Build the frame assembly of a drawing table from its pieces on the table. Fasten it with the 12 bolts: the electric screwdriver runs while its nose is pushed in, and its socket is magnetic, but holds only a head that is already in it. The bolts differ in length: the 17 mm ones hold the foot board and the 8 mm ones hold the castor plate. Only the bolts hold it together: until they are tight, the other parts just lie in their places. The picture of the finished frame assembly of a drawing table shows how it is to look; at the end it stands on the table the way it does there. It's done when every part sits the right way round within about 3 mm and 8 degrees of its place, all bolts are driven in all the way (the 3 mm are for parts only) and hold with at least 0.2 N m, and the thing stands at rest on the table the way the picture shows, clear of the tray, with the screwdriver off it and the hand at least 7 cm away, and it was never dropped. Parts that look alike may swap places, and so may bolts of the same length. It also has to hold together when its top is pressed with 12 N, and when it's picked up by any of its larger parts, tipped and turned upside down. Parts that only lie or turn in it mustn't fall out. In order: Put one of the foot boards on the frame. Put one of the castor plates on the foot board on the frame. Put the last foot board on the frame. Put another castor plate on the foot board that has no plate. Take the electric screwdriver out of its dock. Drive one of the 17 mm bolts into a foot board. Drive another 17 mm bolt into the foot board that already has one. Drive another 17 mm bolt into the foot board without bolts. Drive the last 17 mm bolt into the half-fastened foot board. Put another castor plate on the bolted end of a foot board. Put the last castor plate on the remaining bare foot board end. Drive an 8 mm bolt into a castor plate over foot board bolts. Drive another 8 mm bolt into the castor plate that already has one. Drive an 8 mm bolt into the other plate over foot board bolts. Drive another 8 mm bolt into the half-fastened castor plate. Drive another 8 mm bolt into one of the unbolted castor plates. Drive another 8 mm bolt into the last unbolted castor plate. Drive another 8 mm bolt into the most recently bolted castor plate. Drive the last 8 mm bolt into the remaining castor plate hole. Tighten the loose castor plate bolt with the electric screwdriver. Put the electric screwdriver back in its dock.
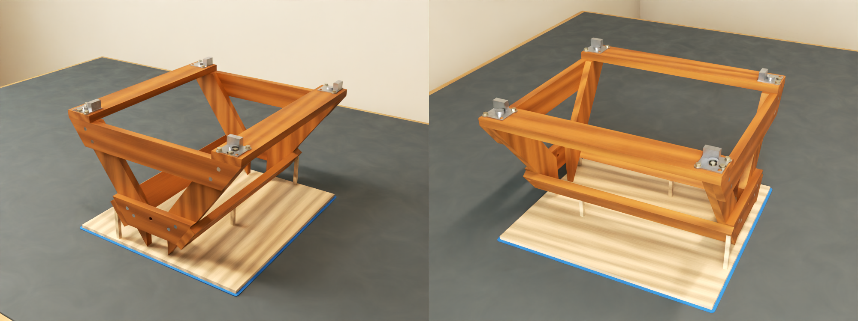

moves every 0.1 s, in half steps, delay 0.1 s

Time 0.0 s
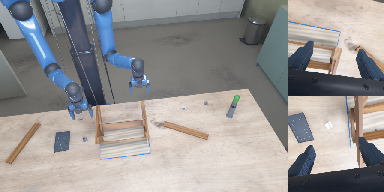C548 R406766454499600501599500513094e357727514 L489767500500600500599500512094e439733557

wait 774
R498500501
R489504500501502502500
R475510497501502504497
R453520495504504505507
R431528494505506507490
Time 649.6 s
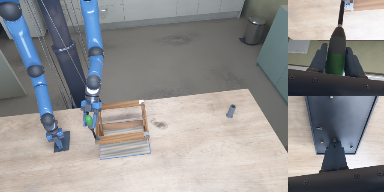C548 R359825437510597476592500539002e329730517 L425744420486576436598500478038e423715535

R502488499
R504474500504504499500 L500510500
R517462506516518491500
R534458510530532484500
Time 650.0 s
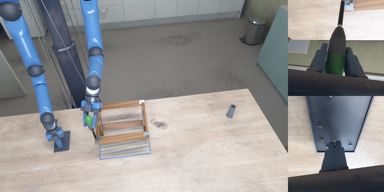C548 R361820438512597480594495533002e328731518 L425745420486576436598500478038e423715535

R546460512541542479500
R550462512547548479500
R553460513550550480500
R555456514552548479500
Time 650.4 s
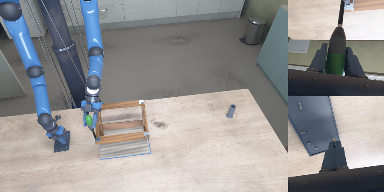C548 R370812441523597503597477500002e331727508 L425745420486576436598500478038e423715535

R558452515552548479500
R559450513552548479500
R559446513555548480500
R561444512555548480500
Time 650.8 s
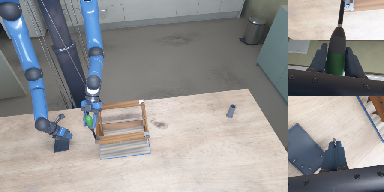C548 R383801444543586527585472456002e334722498 L425745420486576436598500478038e423715535

R562446509555546480500
R559448508553544481500
R555448508551542482500
R548454507545536484500
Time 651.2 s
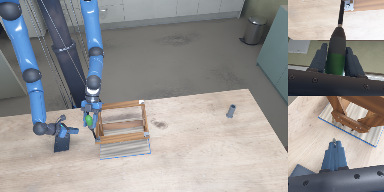C548 R397788447568562540557490418002e335719493 L425745420486576436598500478038e423715535

R534470504532524489500
R520482501519514493500
R508492499509506496500
hold
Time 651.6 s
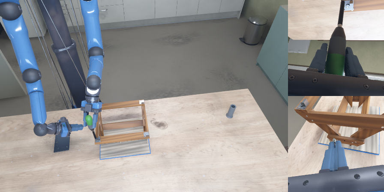C548 R402783447576551540546501411002e335719492 L425745420486576436598500478038e423715536

hold
L499508498
hold
hold
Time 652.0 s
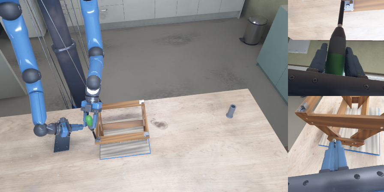C548 R402783447576551540546501411002e335718492 L425745420486576436598500478038e423715535

L500508500
hold
hold
hold
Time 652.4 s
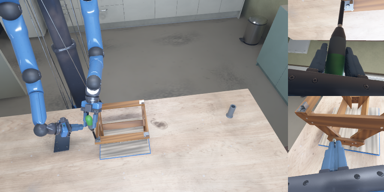C548 R402783447576551540546501411002e335718492 L425745420486576436598500478038e423715535

hold
hold
hold
hold
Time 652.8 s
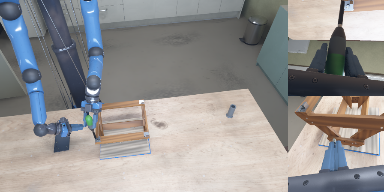C548 R402783447576551540546501411002e335718492 L425745420486576436598500478038e423715535

hold
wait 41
L500504500
L500496500
L498486501
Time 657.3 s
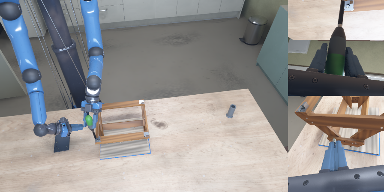C548 R402783447576551540546501411002e335718492 L425745420486576436598500478038e423715535

L497474499
L493458505
L477458524504496499500
L460468546506492498500
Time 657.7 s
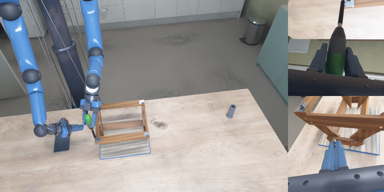C548 R403783447576551540546501411002e335718492 L423738422487577437598500479038e422716535

L444486564506488500500
L433498575504484500500
L429498576499482503500
L436500567494484502500
